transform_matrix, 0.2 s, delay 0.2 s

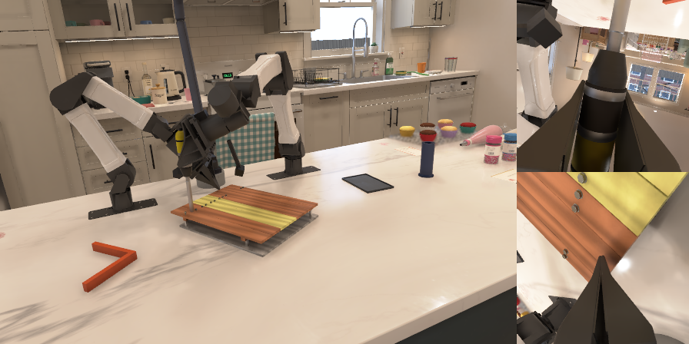R 184 -34 53, 29 59 -75, -31 -69 -66, 0. L 292 -144 175, -40 -83 -38, 90 -44 0, 32. Camera 1169 -317 412, -88 38 -30, 41 91 -7
right matrix: 0.905 -0.314 0.287 0.184 -0.425 -0.686 0.591 -0.034 0.011 -0.657 -0.754 0.053; gripper: 0.000
left matrix: 0.170 0.899 -0.404 0.292 0.344 -0.439 -0.830 -0.144 -0.923 0.002 -0.384 0.175; gripper: 0.032

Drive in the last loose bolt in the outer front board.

right matrix: 0.905 -0.315 0.286 0.184 -0.425 -0.686 0.590 -0.034 0.011 -0.656 -0.755 0.053
left matrix: 0.207 0.891 -0.404 0.293 0.291 -0.450 -0.844 -0.147 -0.934 0.057 -0.352 0.199; gripper: 0.022
